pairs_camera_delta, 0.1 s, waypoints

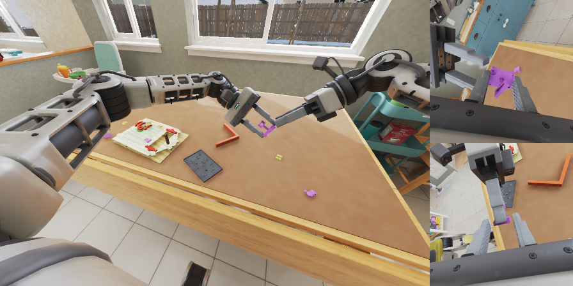R 184 -63 401, -75 39 53, 44 -31 84, 39. L 153 -44 423, 74 66 -13, -52 68 51, 39. Base. Head 20 42. Camera 469, 0 -74 -67

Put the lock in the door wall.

R: position x=+2 y=+1 z=-2 rotation rx=-0.3 ry=+0.1 rz=-0.1 | L: position x=-3 y=+0 z=+1 rotation rx=+0.3 ry=+0.2 rz=+0.0 grip=-10 | base forward=+0 left=+0 turn_left=+0.0 | head pan=-0.2 tilt=+0.0
